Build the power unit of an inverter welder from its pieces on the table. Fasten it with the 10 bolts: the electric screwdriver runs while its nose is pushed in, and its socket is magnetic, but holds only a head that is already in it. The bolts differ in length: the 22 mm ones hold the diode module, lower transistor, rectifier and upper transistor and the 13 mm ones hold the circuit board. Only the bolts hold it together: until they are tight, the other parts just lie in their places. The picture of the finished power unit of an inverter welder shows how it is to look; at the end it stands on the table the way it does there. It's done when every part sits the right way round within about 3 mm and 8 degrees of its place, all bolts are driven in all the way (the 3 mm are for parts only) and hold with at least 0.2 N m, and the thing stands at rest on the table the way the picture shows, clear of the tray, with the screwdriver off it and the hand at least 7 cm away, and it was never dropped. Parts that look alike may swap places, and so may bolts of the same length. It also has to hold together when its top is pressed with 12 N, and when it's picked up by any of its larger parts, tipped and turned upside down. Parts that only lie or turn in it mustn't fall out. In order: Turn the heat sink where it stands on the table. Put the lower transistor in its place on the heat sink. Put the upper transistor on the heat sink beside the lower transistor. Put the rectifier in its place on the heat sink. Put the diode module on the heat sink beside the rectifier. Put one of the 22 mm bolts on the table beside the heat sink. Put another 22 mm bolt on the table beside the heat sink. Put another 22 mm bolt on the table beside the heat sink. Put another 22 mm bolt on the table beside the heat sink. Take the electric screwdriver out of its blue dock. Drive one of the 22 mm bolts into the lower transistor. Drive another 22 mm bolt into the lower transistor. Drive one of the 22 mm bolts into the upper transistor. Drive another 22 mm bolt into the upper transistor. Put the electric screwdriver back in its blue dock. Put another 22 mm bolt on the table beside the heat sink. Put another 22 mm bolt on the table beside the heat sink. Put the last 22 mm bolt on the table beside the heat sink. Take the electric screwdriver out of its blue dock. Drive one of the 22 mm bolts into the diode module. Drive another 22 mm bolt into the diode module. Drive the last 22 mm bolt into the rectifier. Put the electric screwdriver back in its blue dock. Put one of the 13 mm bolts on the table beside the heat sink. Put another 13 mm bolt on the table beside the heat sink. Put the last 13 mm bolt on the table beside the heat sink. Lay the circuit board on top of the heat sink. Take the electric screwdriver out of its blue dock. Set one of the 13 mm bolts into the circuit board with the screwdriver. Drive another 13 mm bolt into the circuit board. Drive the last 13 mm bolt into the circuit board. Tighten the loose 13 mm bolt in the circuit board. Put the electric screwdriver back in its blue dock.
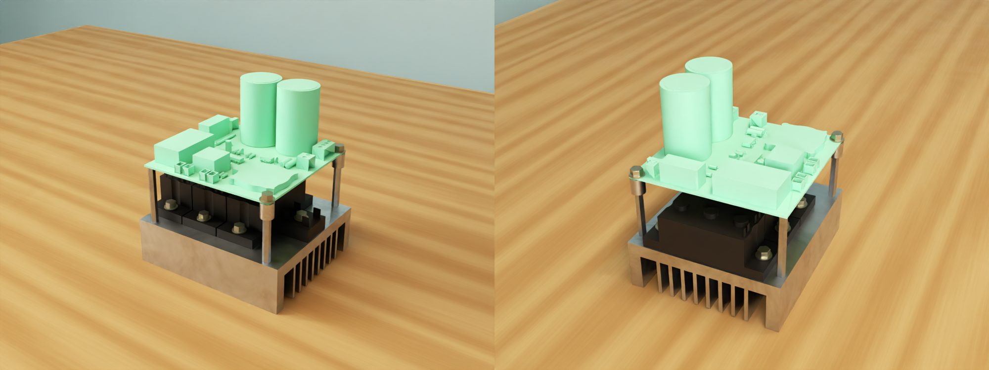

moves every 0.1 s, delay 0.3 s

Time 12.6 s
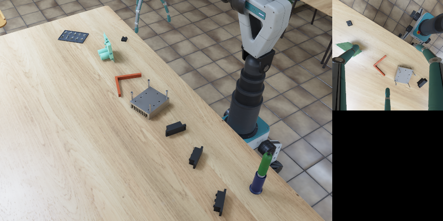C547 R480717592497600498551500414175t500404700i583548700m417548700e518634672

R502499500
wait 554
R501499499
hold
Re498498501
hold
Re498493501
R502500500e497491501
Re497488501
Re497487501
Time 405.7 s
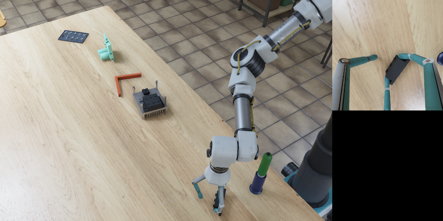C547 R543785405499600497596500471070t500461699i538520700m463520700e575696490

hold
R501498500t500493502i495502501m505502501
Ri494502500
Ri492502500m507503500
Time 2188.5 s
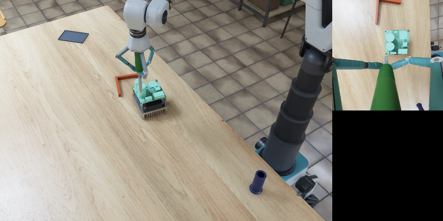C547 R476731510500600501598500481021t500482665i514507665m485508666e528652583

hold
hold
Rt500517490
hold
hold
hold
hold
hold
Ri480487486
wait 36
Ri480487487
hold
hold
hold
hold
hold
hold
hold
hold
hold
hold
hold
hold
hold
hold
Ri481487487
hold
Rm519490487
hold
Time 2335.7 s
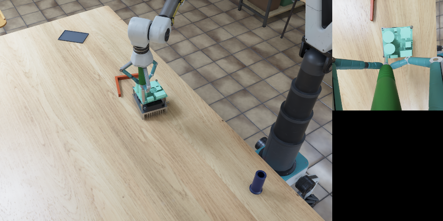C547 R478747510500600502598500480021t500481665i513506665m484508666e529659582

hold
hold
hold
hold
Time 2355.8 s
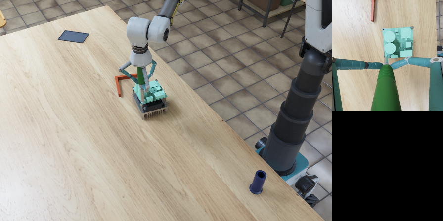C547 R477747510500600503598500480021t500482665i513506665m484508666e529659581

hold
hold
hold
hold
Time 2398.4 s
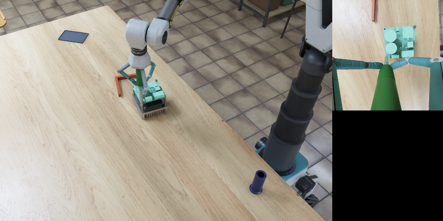C547 R476749509499600502598501478021t500482665i513506665m484508666e529660580

R502502500500501500500
hold
hold
R502502500500501500500
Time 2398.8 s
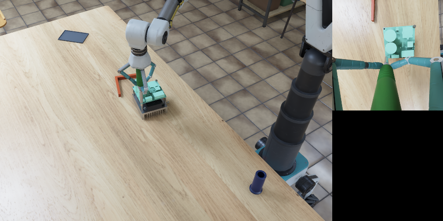C547 R476749509499600502597501477021t500482665i513507665m484508666e529660580

hold
R501503500
R501503500500501500500
hold
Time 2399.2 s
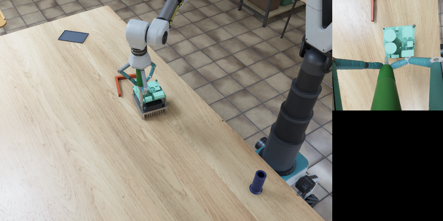C547 R476749509499600502597501476021t500482665i514506665m484508666e529660580

R502503500
R502503500501501500500m522483482
hold
R503502500500501500500i484492488
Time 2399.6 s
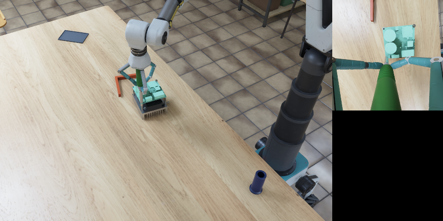C547 R476749509499600502597501475021t500482665i514507665m484508666e529660580

R503502500500501500500m522484483
R503503500
R503503500
R503503500500501500500
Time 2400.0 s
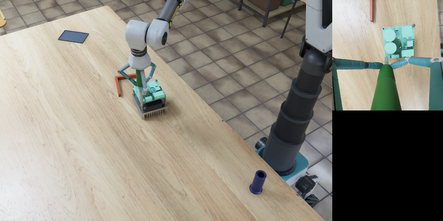C547 R476749509499600503597501475021t500482665i514507665m484508666e529660579

Rm522483482
R504503500
Rm522483483
R504503500500501499500m522484483
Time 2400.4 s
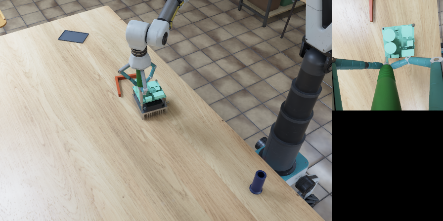C547 R476750509499600503596502474021t500482665i514507665m484508666e529661580

hold
Rt500516491
R503503500500501500500
Rm522484482
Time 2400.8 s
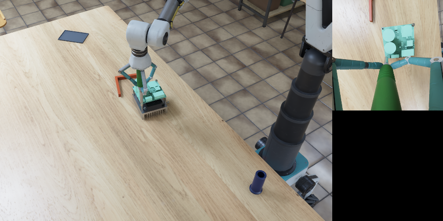C547 R476750509499600503596502473021t500482665i513506665m484508666e529661580

R504503500t500517490
R503503500500501499500
Rm522484483
R503503499t500516491
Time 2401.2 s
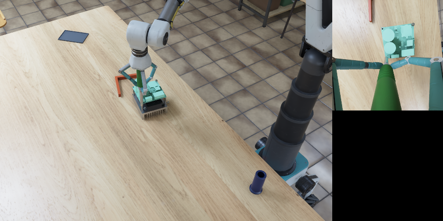C547 R476750509499600502596502472021t500482665i513506665m484508666e529661580

hold
R503503499501501499500t500517490
hold
R504503500m521482482
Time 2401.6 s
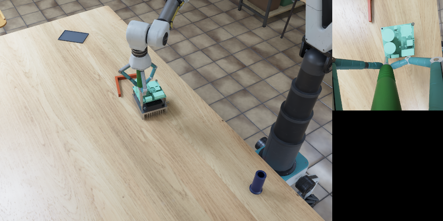C547 R476750509499600502596502471021t500482665i513506665m484508666e529661580

R501498500500500500500t500516491i481496488m518480482
Rm518481483
Rm518483484
Rt500517490
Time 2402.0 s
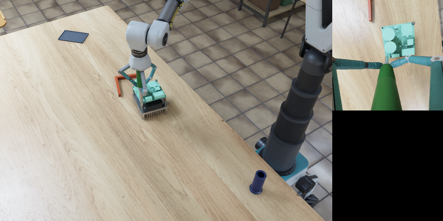C547 R476750509499600502596502471021t500481665i515505665m486508666e529661580

R502500499m519482483
Rm520482483
hold
Rm519482483
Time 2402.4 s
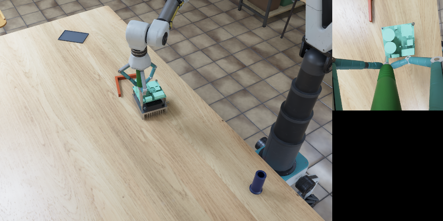C547 R476750509499600502596502471021t500482665i514506665m485508666e529661580

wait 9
Ri483494488m519481483
hold
hold
Rm518482484
hold
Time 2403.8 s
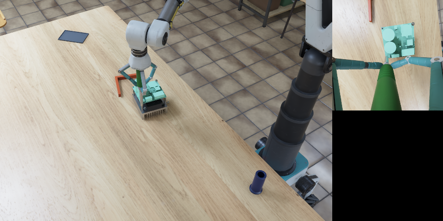C547 R476750509499600502596502471021t500482665i514506665m485508666e529661580

Rm519482484
Rm519482483
hold
hold
Rm519482484
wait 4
Rm519481483
hold
hold
Rm518482484
hold
Rm519481483
hold
hold
Ri483493488m519482484
hold
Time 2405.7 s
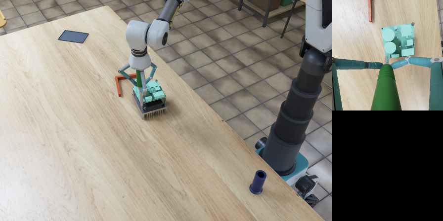C547 R476750509499600503596502471021t500482665i514507665m484508666e529661579

hold
hold
hold
hold
hold
Rm519481483
hold
hold
Rm518482484
hold
Rm519481483
hold
hold
Rm519482484
hold
hold
Rm519481483
hold
hold
Rm519482484
hold
hold
Rm519481483
hold
hold
Rm519482484
hold
hold
hold
Rm519481483
hold
hold
Rm519482484
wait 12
Ri483492488
hold
hold
hold
hold
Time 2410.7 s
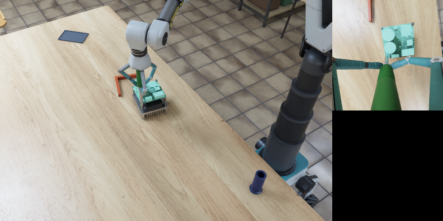C547 R476750509499600503596502471021t500481665i514507665m484508666e529661579

hold
hold
hold
hold
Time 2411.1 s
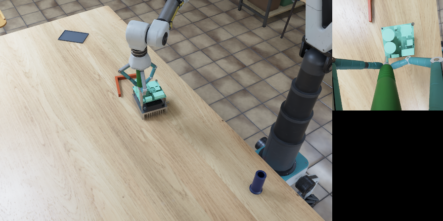C547 R476750509499600503596502471021t500481665i514507665m484508666e529661579

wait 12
R502499499
R502498499
R502495499i484492488
R501490499
R501482499
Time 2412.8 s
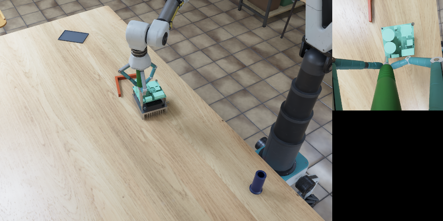C547 R476750509499600503596502471021t500481665i514507665m484507666e529661579

R502473499
R504467500500500501500
R506463501501499502500
R512462504503497505500i484491488
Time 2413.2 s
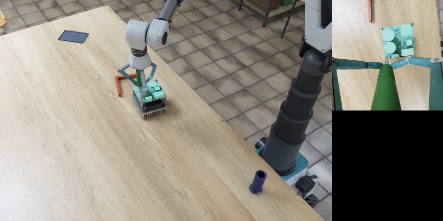C547 R476748509499600503596501471021t500481665i513507665m484507666e529660580

R522466508505494508500
R535472513508490513500
R548481518512486517500t500516491
R557489521516484521500
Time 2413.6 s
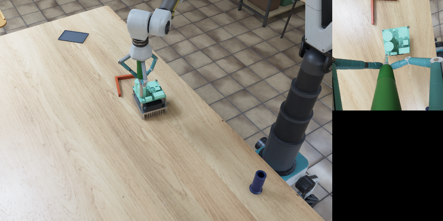C547 R477737509497600503596504472021t500481665i513507665m484507666e529656583

R562497523519483522500
R561503522519483522500t500517490e505510508
R557511521517485520500i485491488
R549520520513487518500
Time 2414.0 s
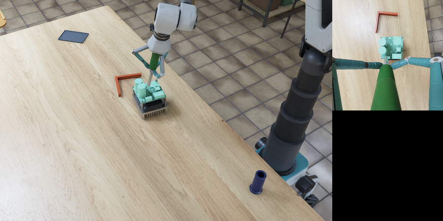C547 R489730516478596514596524488021t500481665i513507665m483507666e531654591

R541529520507488516500
R535539521499488514500i485490488m520484484
R529547523491487514500
R527552526484486514500
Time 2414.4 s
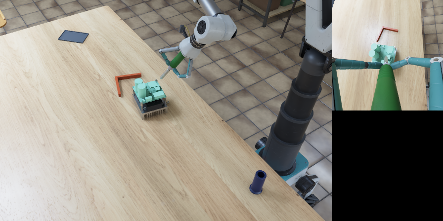C547 R506732524451584525587547512021t500481665i513507665m483507666e533659592

R527553528479484516500
R528554529478483518500
R529554529478482519500e532506538
R529554527480483519500
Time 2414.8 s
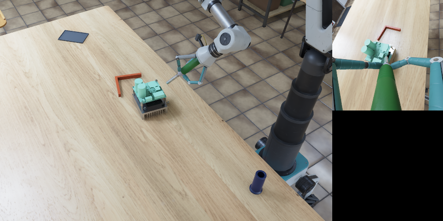C547 R514746530435575513576562520021t500481665i513507665m483507666e540667602

R526551523483485517500
R522546517487487515500
R516536511491491512500e513527496
R511526507495494509500
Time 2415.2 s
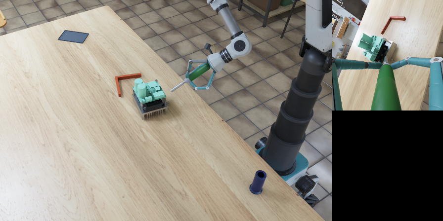C547 R521763537420558483556582514021t500481665i513507665m483507666e551671614

R506517504m521485484
R504510502
R502504500t500517490i485489488
hold
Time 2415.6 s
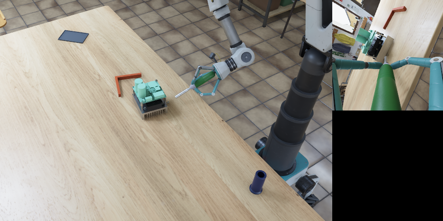C547 R527775541415542467541591509021t500481665i513507665m483506666e555681613

hold
hold
hold
R501498500500500500500
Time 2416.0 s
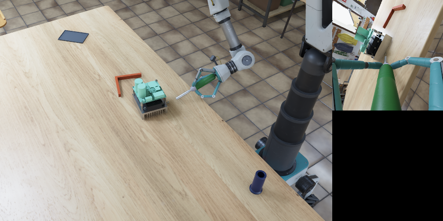C547 R528778541415540466539592509021t500481665i513507665m484507666e556683612

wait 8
Ri485489488
Rm521485484
hold
hold
hold
hold
hold
